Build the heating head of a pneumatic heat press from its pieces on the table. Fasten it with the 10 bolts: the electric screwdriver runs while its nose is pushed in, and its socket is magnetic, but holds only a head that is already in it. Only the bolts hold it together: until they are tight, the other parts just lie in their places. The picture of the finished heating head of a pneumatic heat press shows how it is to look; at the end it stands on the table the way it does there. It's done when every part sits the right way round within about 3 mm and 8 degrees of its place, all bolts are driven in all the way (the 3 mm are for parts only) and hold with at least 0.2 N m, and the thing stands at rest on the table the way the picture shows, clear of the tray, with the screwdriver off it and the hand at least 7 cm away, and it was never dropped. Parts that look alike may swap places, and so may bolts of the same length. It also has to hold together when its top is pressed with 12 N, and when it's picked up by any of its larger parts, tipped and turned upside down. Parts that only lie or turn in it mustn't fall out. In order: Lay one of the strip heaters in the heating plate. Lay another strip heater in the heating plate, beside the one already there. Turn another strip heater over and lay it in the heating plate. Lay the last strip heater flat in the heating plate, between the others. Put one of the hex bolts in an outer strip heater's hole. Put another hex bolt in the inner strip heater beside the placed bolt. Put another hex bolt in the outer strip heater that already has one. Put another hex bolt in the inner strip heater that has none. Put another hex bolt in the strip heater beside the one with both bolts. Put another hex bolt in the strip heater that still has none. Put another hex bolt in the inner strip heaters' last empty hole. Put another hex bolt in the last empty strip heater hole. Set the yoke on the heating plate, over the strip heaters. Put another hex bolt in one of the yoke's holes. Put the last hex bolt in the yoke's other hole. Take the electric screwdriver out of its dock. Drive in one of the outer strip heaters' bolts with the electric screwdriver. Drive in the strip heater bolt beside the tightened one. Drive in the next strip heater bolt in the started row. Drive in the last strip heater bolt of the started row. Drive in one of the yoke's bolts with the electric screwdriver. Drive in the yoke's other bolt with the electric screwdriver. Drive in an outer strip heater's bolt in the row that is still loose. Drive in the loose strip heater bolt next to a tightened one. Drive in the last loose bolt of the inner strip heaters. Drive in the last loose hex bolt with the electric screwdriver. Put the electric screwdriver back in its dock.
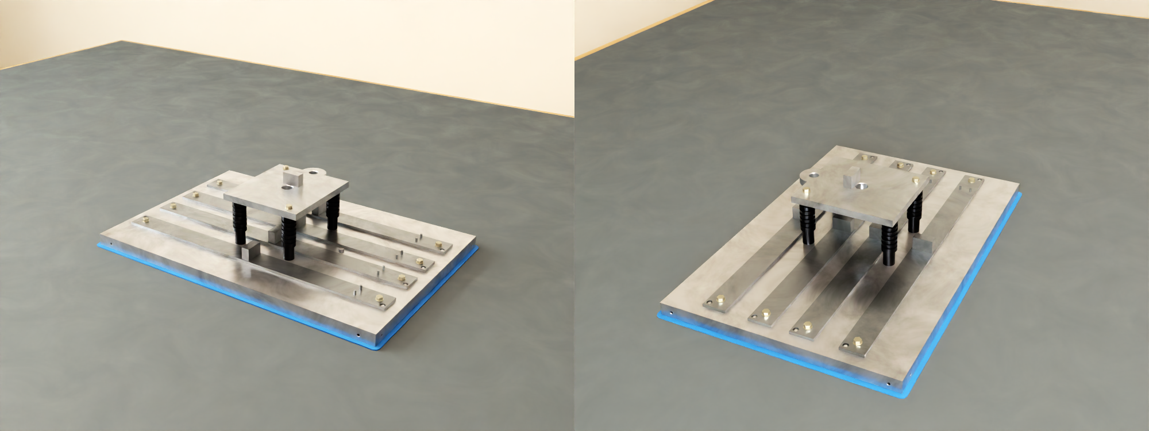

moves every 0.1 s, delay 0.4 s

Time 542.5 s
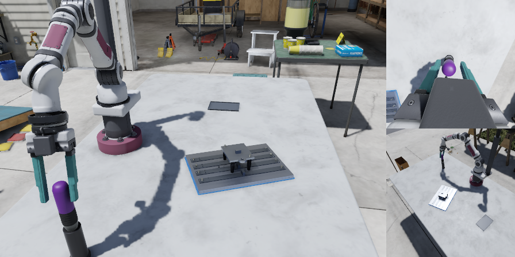C528 R427601372501595470400500496049

R500504501
hold
hold
R500500500
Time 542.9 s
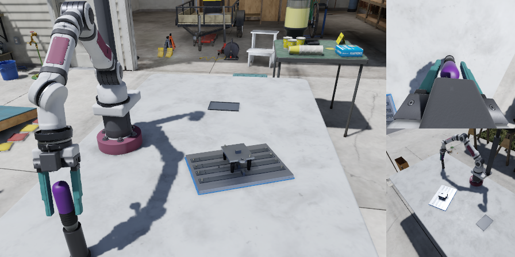C528 R428611372501595470400500496049

R500500500500500500460
R500500500500500500460
R500500500500500500460
R500500500500500500460
R499500500500500500490
R499500500500500501490
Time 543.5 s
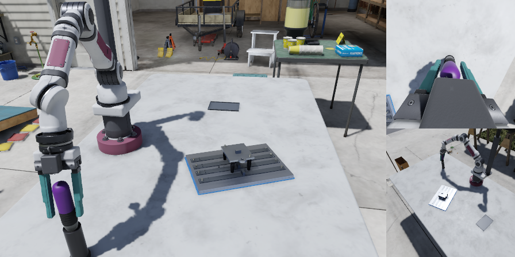C528 R428612372501595470400500496049

R499500500500500501490
hold
hold
hold
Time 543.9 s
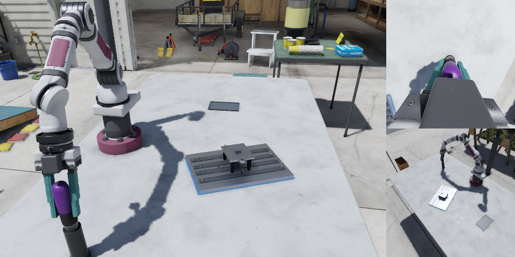C528 R428612372501595470400500496033

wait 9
R499497500
R499492500
R499483500
R500475500
R501469501
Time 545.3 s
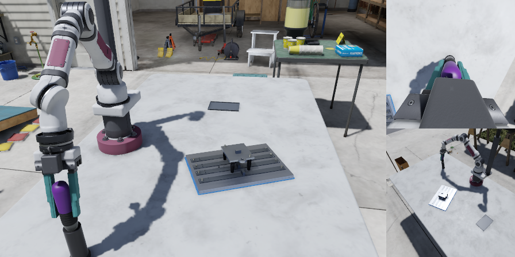C528 R428612372501595470400500496033

R501467501
R500465500
R500466500
R503469499
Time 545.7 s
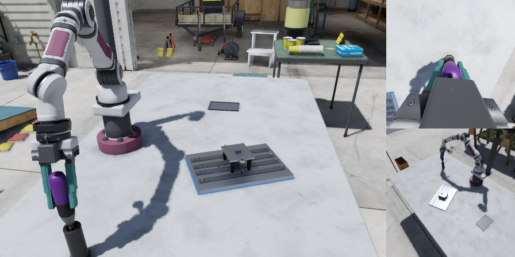C528 R428604372501595470400500496033

R509472498499498500500
R519479498500496500500
R530487498500494500500
R541495498500491500500
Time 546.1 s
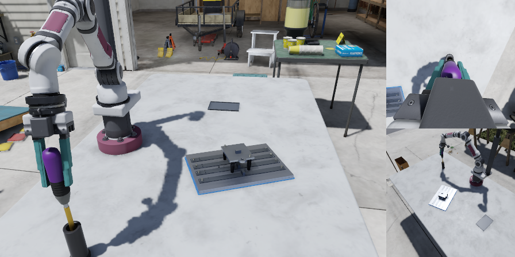C528 R428590373501595470400500496033

R550500498499489499500
R555503500500489499500
R557504503500488499500
R556505506500488499500
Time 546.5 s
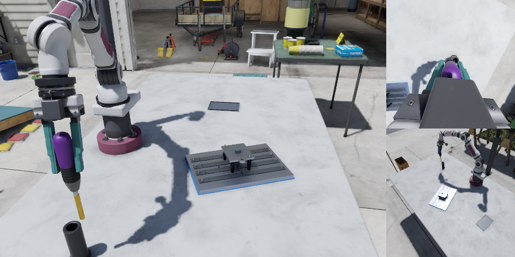C528 R436583372502595470400499491033

R554507507500488499500
R553507510500488499500
R552508514500488499500
R552507516499489499500
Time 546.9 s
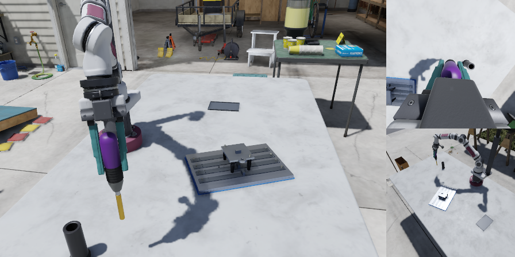C528 R458584372507595471403499476033

R552506518500489500500
R552505521500488500500
R551505523500488499500
R550505525500489499500
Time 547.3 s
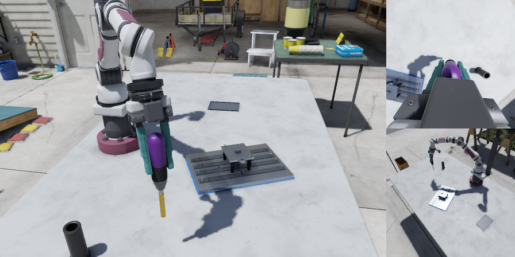C528 R484588377512595472409500458033

R548505526500489499500
R547506528500489499500
R547507530501489499500
R547505533501489500500
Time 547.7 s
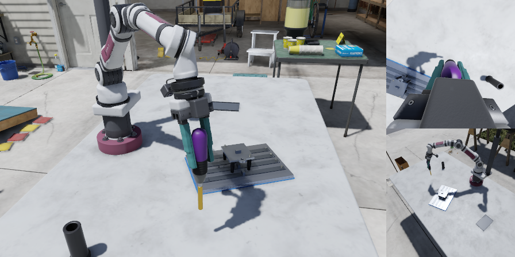C528 R503590385516595474416499445033

R546504534500489500500
R545505535500489499500
R543506537500489499500
R541506539500489499500
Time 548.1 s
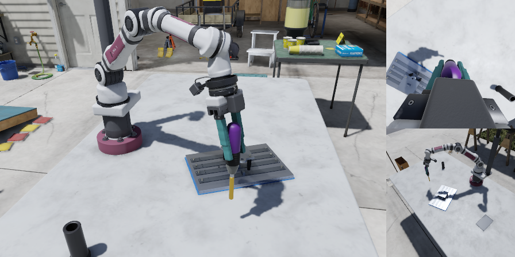C528 R525593399520595478427499431033

R539506540500489499500
R538506541501489499500
R536505542501489500500
R533505543500489500500
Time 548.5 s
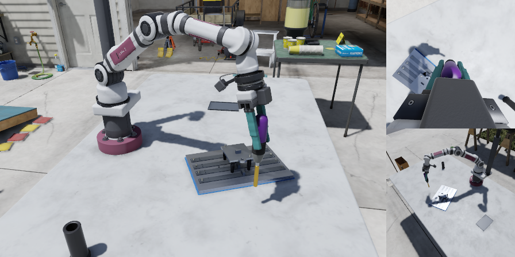C528 R542595412523595480437499422033

R531506543500489499500
R527508539500491499500
R522510535501492500500
R515509526501494499500
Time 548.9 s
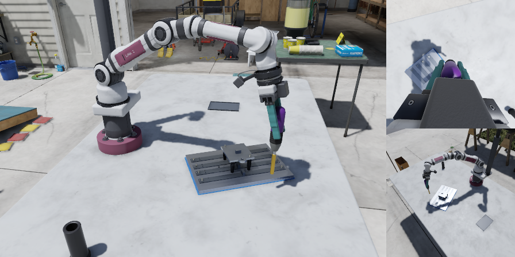C528 R560598432526595485452499412033

R509509517500496499500
R505506508
R502504503
R500502501
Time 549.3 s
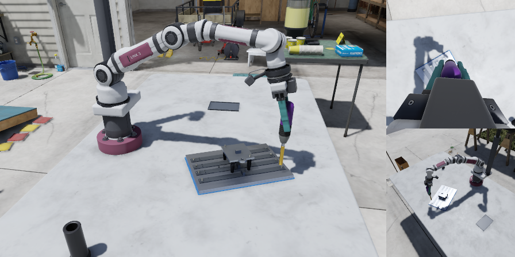C528 R569602446528595488463499407033

hold
hold
hold
hold
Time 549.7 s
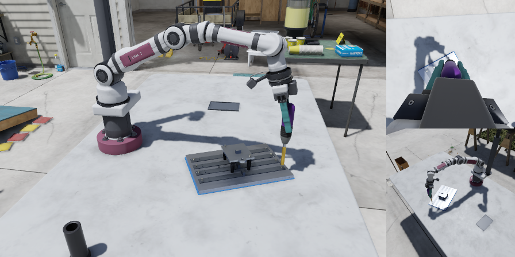C528 R572605451529595489466500406033

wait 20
R500499501
R501500502
R501500503
R501501504500500501500
R501501503
R501502502
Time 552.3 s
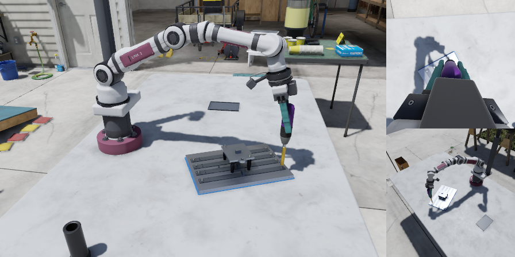C528 R572605452529595489466500406033

R501502501
R500502500
R500502500
R500502500
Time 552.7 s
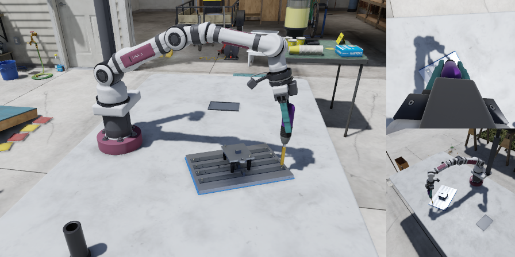C528 R573606453528595489466499406033

R500502500
R499501500
R499502500
R499504500
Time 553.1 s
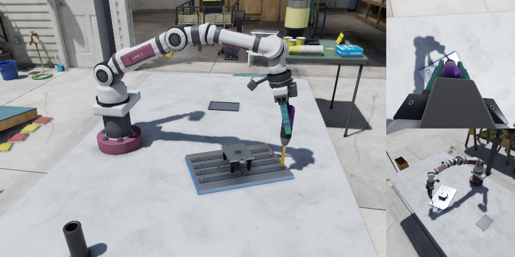C528 R573607453528595489466499406033

R499505499
R500506499
R500506499
R500507500
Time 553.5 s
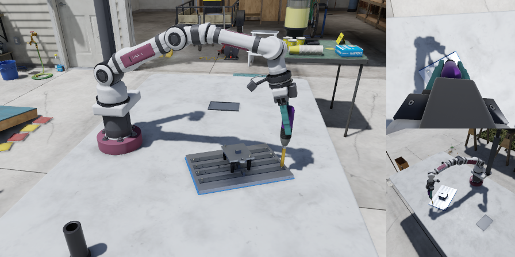C528 R573608453528595489466500406033

hold
R501507498
hold
hold
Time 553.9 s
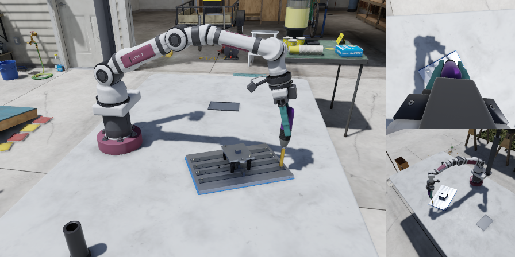C528 R573609453528596490466500406033

hold
hold
hold
hold
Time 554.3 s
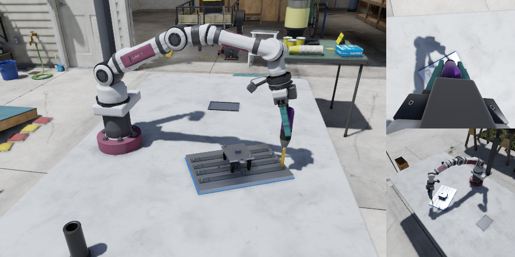C528 R573609453528595490466500406033

R500504499
R500505498
hold
hold
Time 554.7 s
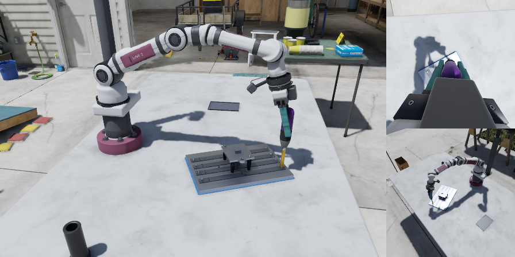C528 R573609453528595490466500406033

hold
R499505499
hold
hold
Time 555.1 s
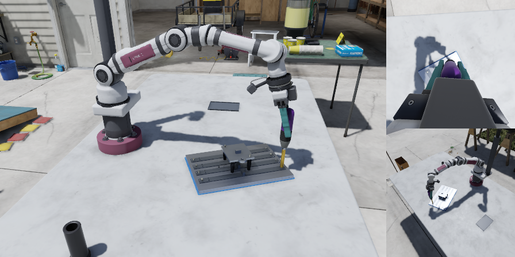C528 R573610453528595490466500406033

hold
R500505500
hold
hold
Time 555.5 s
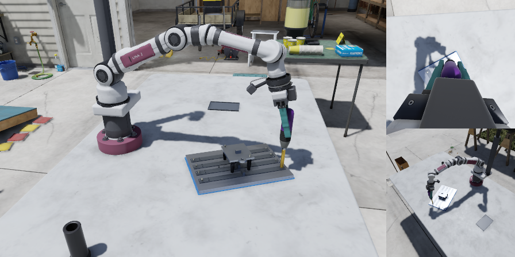C528 R573610453529595490466501406033

R500504499
hold
hold
hold
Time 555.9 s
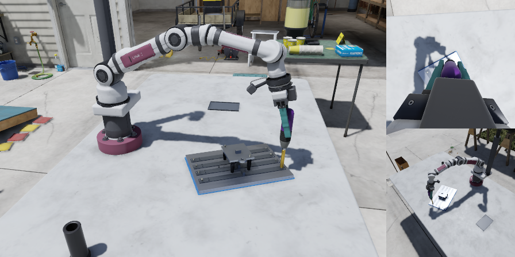C528 R573610453528595490466500406033

R500504499
R500505499
hold
hold
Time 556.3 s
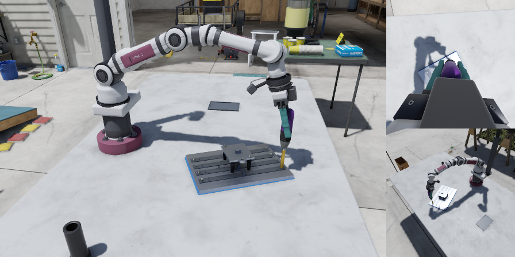C528 R573610453528595490466500406033

hold
hold
hold
hold
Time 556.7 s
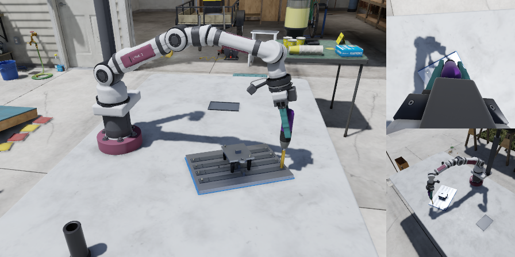C528 R573610453528595490466500406033

R500504499
hold
hold
hold
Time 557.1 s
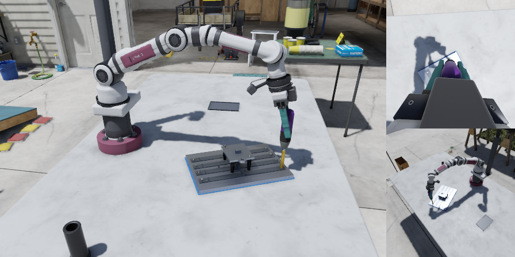C528 R573610453528595490466500406033

hold
hold
hold
hold
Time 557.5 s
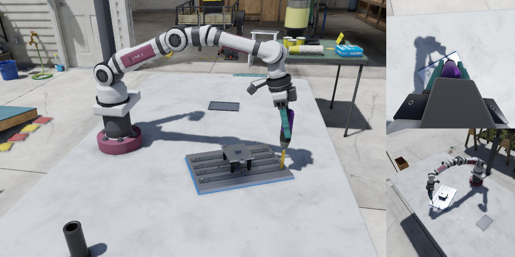C528 R573610453528595490466500406033

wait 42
R500502499
R500499499
R500494499
R499489500
R499486503499499500500
R498488509500498500500
R497493516500497500500
R496497520500497500500
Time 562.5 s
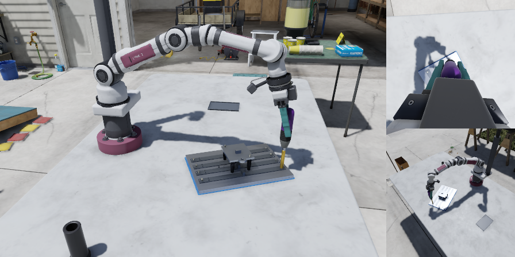C528 R573609453528595490466500406033

R495500520500497500500
R495502516501498501500
R498503510501498501500
R500502504
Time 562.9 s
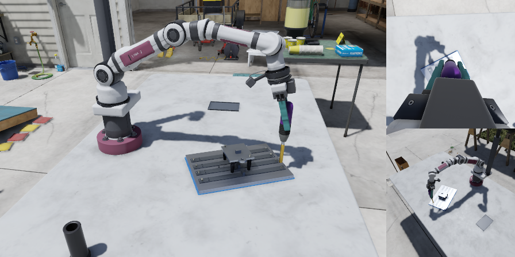C528 R572605455529595490468500405033

R500502501
R500502500
R500502500
R500502500
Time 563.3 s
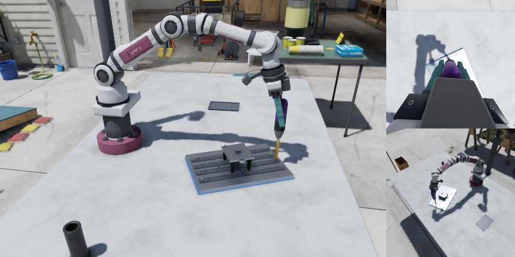C528 R571606463528595491471500404033

hold
R500502500
R500502500
R499503500
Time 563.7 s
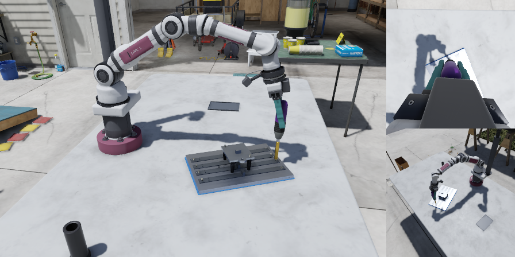C528 R571607463528595491472500404033

R499504500
R500505500
R500506500
hold
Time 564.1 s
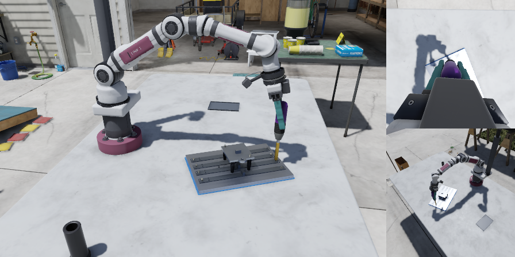C528 R571608463529595492472500404033

hold
R500504499
hold
R499505500
